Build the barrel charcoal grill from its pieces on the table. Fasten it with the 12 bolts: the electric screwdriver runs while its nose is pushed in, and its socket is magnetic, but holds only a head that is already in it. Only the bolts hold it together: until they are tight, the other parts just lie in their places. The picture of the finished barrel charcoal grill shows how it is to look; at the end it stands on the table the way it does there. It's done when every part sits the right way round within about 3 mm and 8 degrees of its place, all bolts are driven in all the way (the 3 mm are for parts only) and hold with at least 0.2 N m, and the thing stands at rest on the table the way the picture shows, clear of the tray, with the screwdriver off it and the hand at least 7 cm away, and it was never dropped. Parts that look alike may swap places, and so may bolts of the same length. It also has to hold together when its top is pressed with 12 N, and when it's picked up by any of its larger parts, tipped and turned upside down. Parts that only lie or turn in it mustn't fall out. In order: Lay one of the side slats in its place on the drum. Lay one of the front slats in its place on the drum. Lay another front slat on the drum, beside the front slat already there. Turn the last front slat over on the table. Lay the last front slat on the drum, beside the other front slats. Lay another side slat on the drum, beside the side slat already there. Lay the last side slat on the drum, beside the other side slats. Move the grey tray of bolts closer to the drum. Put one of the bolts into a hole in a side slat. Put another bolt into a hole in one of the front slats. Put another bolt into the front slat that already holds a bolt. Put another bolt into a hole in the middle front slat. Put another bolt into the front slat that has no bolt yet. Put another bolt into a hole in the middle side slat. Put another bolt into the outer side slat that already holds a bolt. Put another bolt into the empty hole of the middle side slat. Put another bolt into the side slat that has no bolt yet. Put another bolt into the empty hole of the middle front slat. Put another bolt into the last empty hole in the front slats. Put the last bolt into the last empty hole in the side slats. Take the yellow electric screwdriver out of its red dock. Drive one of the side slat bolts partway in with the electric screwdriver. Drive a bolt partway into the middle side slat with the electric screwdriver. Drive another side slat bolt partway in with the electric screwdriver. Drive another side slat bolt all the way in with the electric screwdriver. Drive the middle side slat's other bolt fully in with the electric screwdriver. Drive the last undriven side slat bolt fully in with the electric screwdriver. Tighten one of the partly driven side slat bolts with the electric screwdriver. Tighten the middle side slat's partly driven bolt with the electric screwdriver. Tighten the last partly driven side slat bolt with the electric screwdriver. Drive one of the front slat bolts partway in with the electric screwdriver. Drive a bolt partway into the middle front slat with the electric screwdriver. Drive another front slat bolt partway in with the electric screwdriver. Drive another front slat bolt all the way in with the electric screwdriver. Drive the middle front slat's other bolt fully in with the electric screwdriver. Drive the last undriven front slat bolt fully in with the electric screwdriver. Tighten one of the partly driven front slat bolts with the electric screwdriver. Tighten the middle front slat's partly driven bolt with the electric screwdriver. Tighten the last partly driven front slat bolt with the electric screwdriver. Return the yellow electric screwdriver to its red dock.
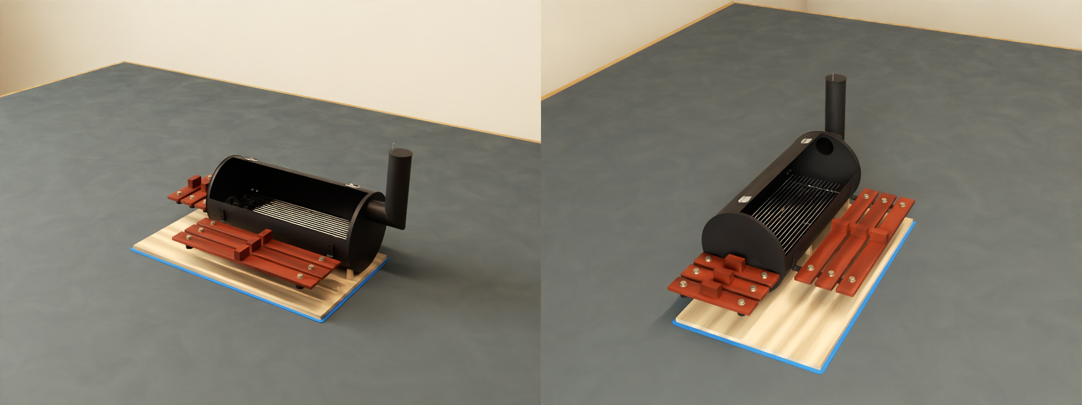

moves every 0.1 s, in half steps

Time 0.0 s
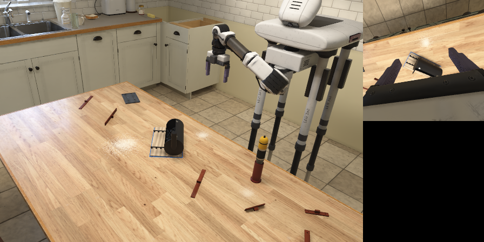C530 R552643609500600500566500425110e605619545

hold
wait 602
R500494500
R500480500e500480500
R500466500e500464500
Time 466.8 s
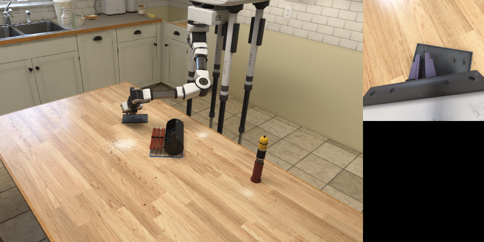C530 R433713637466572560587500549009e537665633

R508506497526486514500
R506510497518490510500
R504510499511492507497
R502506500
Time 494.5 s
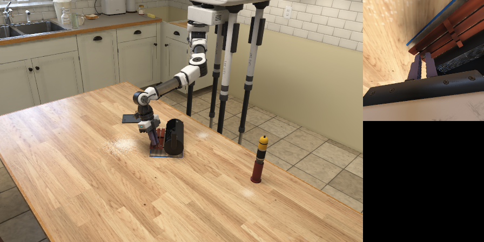C530 R479709555528594482551501586011e530634622

R491466521508478511500
R486472532508470515500
R484482541508468517500
R482490545507466519500
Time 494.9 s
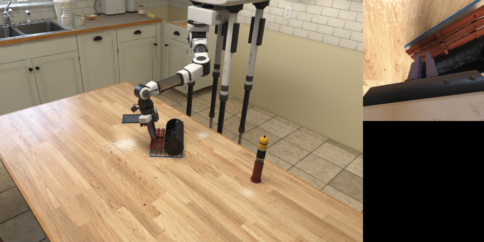C530 R476703562520598493531501595011e533632622

R480492547507466519500
R479494549505468520500
R479496551505468520500
R479496551503468520500
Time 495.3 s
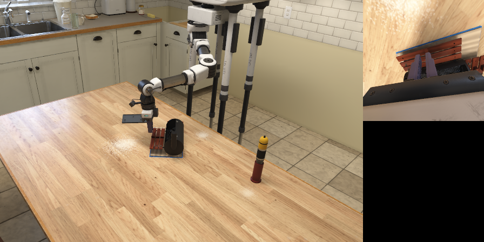C530 R471701573506600499507500600011e542635623

R479498553501468520500
R477498554501468520500
R478498556499466520500
R476500558499466520500
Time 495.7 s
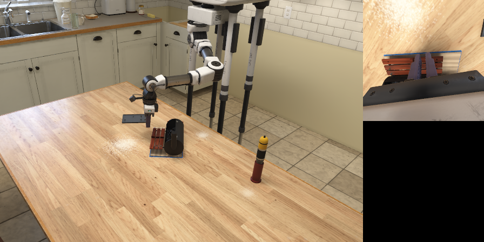C530 R466701585491600498482501598011e551639625

R476500558497468519500e539536517
R476500558495468519500
R474500558495468519500
R476500558495468519500
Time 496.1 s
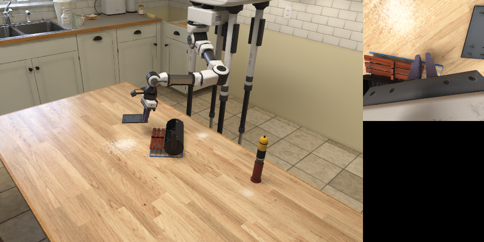C530 R461701597479597490459500591011e559646629

R476502560492468517500
R476502560490468518500
R476502558490468518500
R476500558488466516500
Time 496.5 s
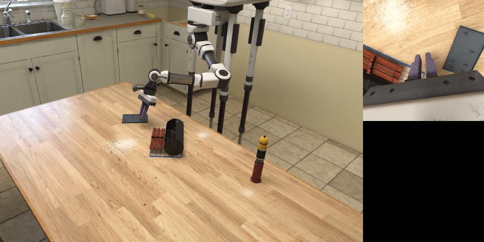C530 R456701610471593477439500579011e563653633

R476502558488466514500
R476502558488468514500e482544515
R478504556486468514500
R478504556484466512500
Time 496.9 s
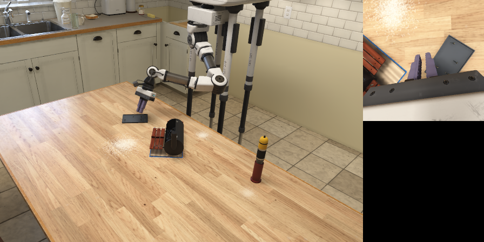C530 R451702622469586460421500562011e559662636

R478506556484466512500
R478508556483468510500e441518494
R477510554483468508500e428492478
R479510551483468508500e413476472
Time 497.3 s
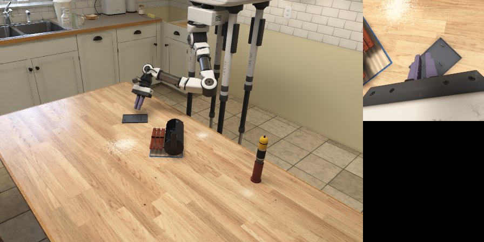C530 R446703633475578443409500541011e547666634

R479512549483466506500e400478478
R480514547481466507500e391482487
R482516545480468505500e389488498
R484526541482468503500e385478502
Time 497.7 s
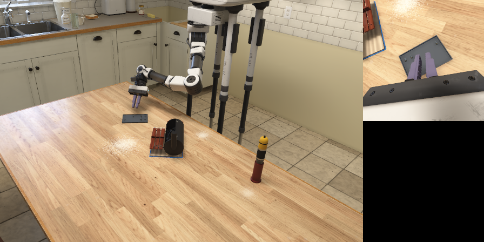C530 R442707643487568428402500518011e525662631

R485534536484470502500e360430498
R489536524486476502500e377420499
R493534511490484501500e420454507
R499526504
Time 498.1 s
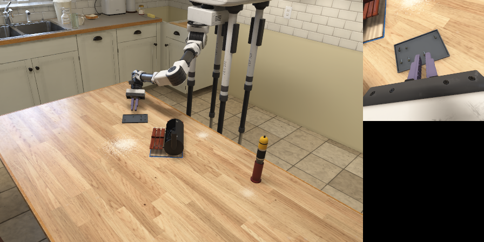C530 R440714648497561421400500503011e501650632

R500512502
hold
hold
hold
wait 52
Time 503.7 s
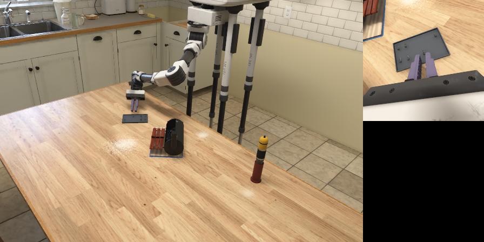C530 R440715648498561421400500503011e501650632

R500502498500498500500e496492501
R500506488500494500500
R499510478500492500500e492484497
R498516472500490500500e485478496
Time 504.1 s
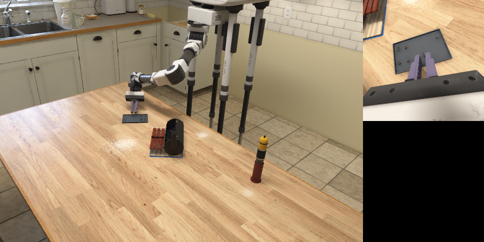C530 R440716645501561421400500499011e500649632

R496514474500490500500e482474499
R498514484e486480502
R499512494500498500500e488484502
R500508498e488486502
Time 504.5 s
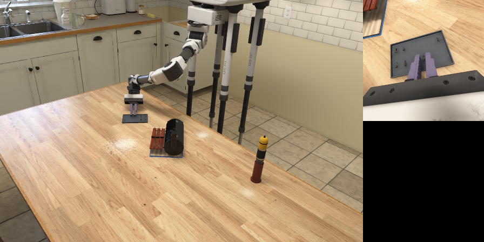C530 R439719642504561421400500495011e496644632

R500504498
Re494492499
R500502500
hold
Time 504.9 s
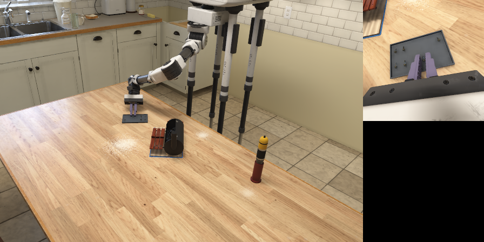C530 R439719641504561421400500495011e495642632

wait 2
R500502502500500500497
hold
R500502500
R500502500502500500500
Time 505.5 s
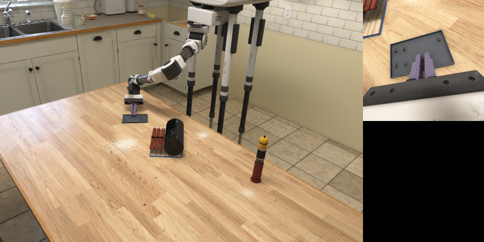C530 R439719641504561421400500495007e495642632

R500502500502500500497
hold
hold
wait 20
R500492500e498488500
